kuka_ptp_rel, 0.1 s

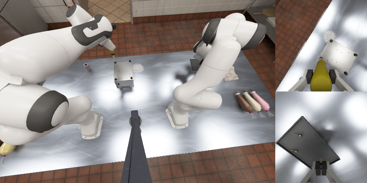R joints -20 30 -17 126 20 26 -187, 485 -706 49, 0 0 -100, -72 -69 0, 2. L joints -20 -25 43 139 48 45 -67, 504 121 362, 25 -39 -88, -86 -51 -2, 32. Camera -102 -6 889, 39 -4 -92, -11 -99 0

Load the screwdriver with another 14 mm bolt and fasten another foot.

R: GRIP(0.0)
L: PTP_REL {A1 -0.05, A2 0.14, A3 0.04, A4 -0.10, A5 -0.08, A6 -0.06, A7 0.04}
L: GRIP(0.0)
